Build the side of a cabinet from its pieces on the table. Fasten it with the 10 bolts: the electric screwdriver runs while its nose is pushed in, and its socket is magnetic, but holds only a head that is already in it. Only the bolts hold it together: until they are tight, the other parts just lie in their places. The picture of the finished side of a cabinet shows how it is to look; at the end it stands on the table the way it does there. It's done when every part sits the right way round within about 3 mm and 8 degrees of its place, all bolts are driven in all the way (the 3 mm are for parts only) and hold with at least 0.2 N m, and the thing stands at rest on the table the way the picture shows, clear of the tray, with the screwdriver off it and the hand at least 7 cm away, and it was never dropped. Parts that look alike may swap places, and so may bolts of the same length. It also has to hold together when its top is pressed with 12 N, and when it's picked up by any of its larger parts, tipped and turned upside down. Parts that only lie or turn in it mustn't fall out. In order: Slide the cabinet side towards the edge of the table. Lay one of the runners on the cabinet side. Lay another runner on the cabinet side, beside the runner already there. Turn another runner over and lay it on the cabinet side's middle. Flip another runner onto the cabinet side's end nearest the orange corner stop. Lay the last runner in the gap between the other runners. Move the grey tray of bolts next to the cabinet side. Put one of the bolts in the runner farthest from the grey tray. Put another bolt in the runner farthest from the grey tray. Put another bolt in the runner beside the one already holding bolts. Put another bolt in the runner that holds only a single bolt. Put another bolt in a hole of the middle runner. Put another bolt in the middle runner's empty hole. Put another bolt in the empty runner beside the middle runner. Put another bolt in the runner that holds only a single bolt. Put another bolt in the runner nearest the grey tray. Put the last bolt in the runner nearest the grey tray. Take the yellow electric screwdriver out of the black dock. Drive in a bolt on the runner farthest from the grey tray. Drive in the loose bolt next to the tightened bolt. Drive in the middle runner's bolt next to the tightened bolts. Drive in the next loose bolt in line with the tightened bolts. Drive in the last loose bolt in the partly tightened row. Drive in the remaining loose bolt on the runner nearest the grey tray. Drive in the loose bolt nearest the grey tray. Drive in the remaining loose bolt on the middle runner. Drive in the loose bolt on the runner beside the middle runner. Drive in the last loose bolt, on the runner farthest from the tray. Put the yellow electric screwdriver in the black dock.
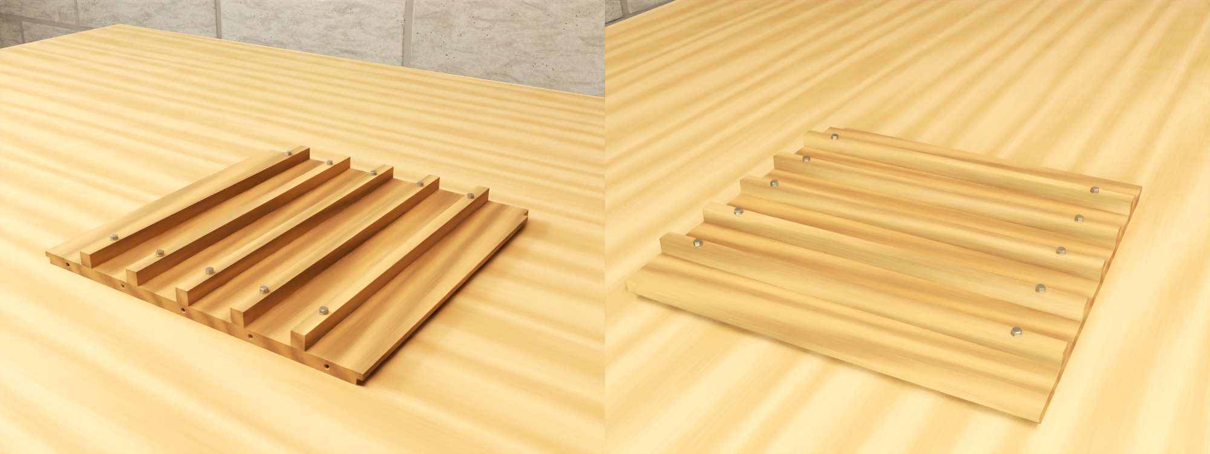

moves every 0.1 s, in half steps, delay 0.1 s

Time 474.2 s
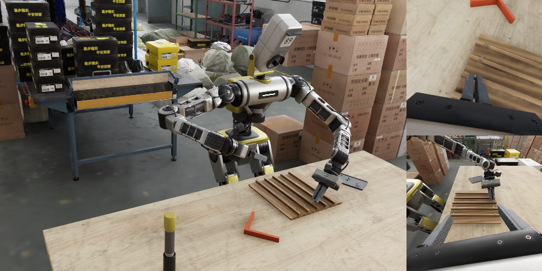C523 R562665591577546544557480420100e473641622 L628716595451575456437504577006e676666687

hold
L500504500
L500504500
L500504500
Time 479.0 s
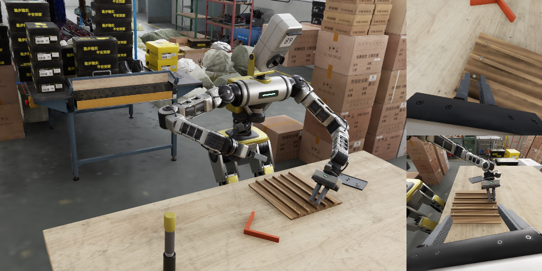C523 R562665591577546544557480420100e473640622 L628718595451575456437504577020e674669688

L503484503
L510470510504498499500
L518460519511494497500
L533458535523486492500
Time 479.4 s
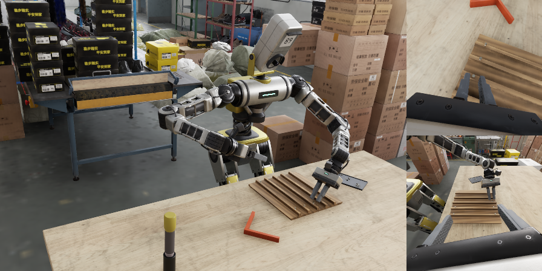C523 R562665591577546544557480420100e473640622 L629714596451576457436503577020e676667689

L548462553534480487500
L564474569544476483500
L572484578550472480500
L575490581554470479500
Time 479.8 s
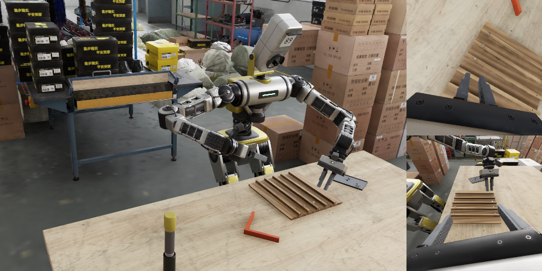C523 R561665591577546544557480420100e473640622 L639706607464588470426492567020e683659691

L573494582556468480500
L573500582556468480500e511466497
L575506584556468477500
L573512582554470479500
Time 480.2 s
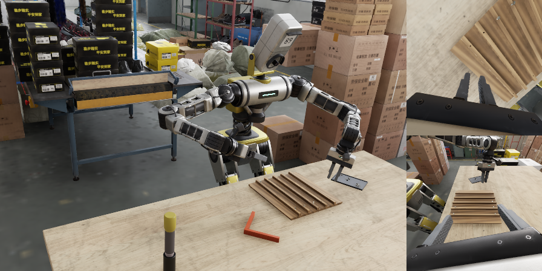C523 R562665591577546544557480420100e473641622 L655705624482598502411483542020e686651692

L569520581556470480500
L570524579554470479500e499490490
L571524576553470480500e497478486
L565524571548472481500e495478483
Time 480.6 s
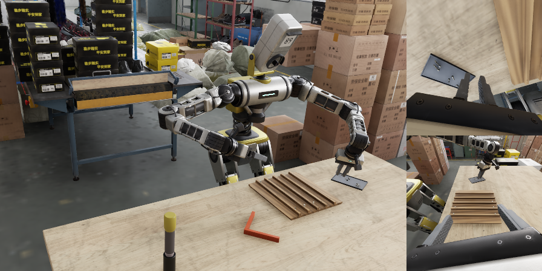C523 R562666591577546544557480420100e473641622 L671708642493592539402487514020e687648691

L554528559540476484500e491490479
L542532543530484488500
L528532526520490492500
L514528514
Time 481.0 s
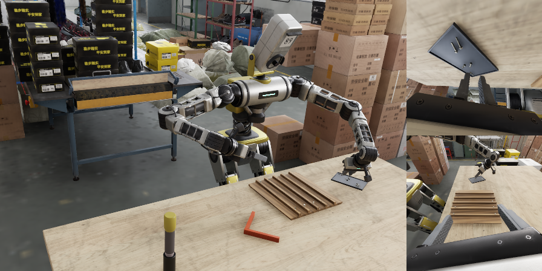C523 R562666591577546544557480420100e473641622 L683714655494577564400497493020e685647687

L504520504
hold
L500504500500500500500
hold
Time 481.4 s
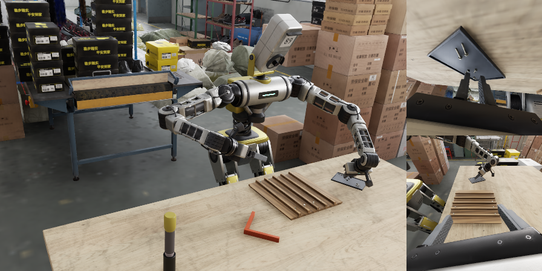C523 R562665591577546544557480420100e473641622 L685719657494574567400499491020e683649686

hold
hold
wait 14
L500500500500500500495
hold
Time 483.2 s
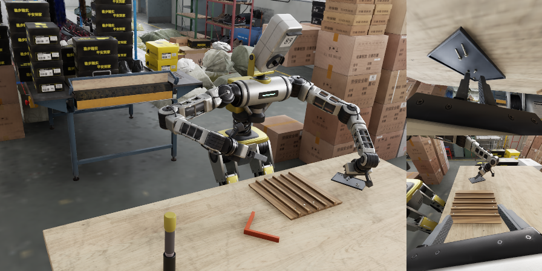C523 R562665591577546544557480420100e473641622 L685719657493574567400499491020e683650686

L497502500
L497504500
L497506503
L499510501
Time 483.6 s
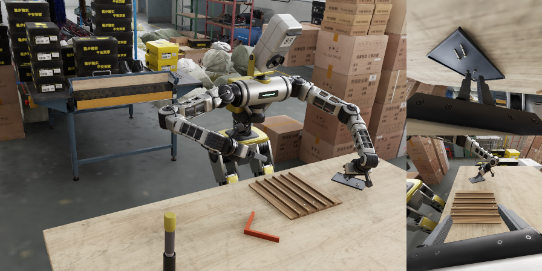C523 R562665591577546544557480420100e473641622 L684719657493574567400499491015e683650686

L500512500500500500503
L500512500
L501508499500500500495
L501504499
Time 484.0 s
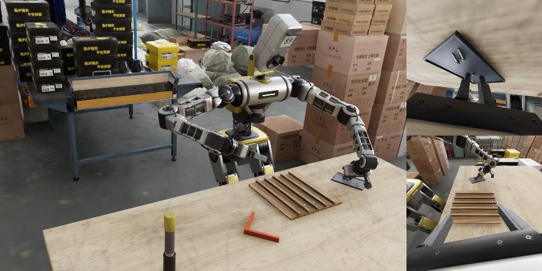C523 R562665591577546544557480420100e473641622 L684722657493574567400499491018e683651686

hold
hold
L500500500500500500487
hold
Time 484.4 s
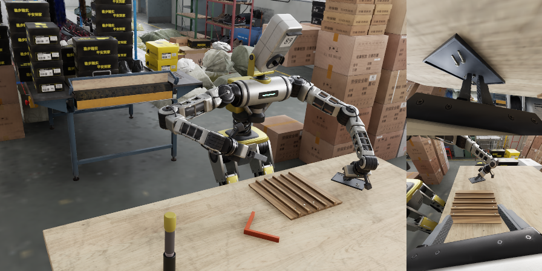C523 R562665591577546544557480420100e473641622 L684722657493574567400499491006e682651685

hold
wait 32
L500492500
L497480500
L487466498494502503500e519472515
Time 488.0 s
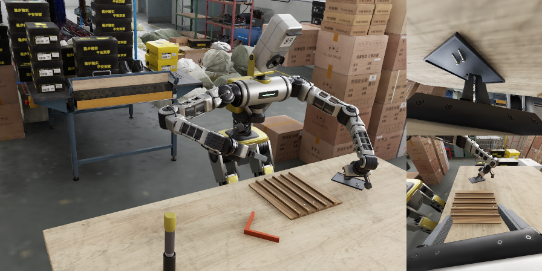C523 R562665591577546544557480420100e473641622 L684721657493574567400499491006e682651686

L473456495486506505500e526456522
L449456490477512511500e529454530
L428462486467518515500
L411470485460522519500
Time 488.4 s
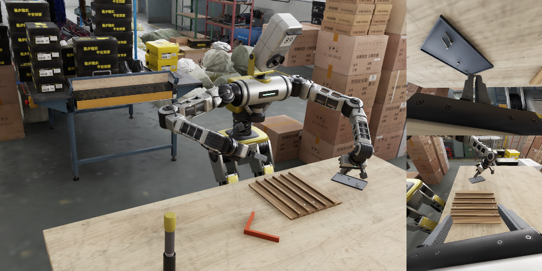C523 R561666591577546544557480420100e473640622 L676712655494582557400493499006e688643690

L403474485456524523500
L398480487454526525500
L394482488451526524500
L391484485450526526500
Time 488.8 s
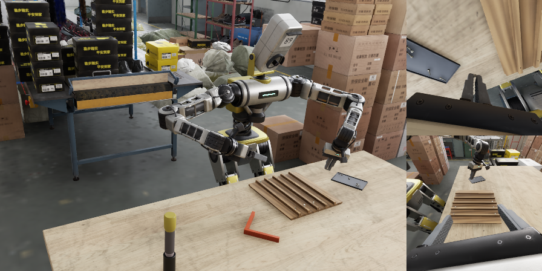C523 R562665591577546544557480420100e473641622 L652706652486596524405480525006e693641701

L390488484450526526500
L390496484449528524500
L389504488449528524500
L387506489449528524500
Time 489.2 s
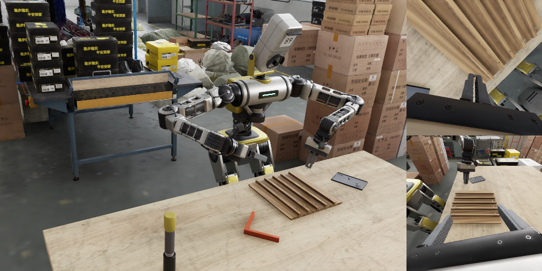C523 R562665591577546544557480420100e473641622 L631705649472596495416478549006e694644705

L386508488449528524500e490544504
L393514486451526524500
L406522485456524523500
L431530489466518516500
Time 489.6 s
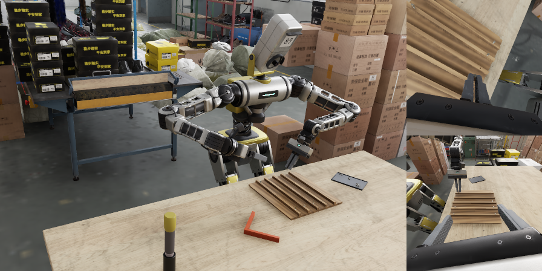C523 R561666591577546544557480420100e473641622 L607707647452582469431487571006e692654706

L458532493479510509500
L480526497489506505500
L494518500496502501500
hold
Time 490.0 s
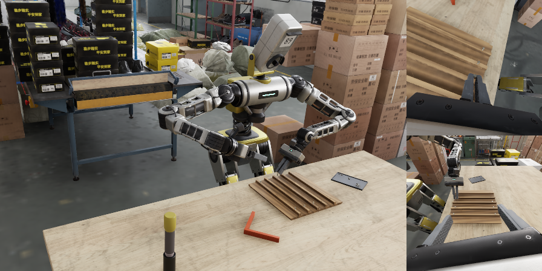C523 R562665591577546544557480420100e473641622 L599713646444574462437493578006e688663707

hold
hold
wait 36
L504502502
L504504502
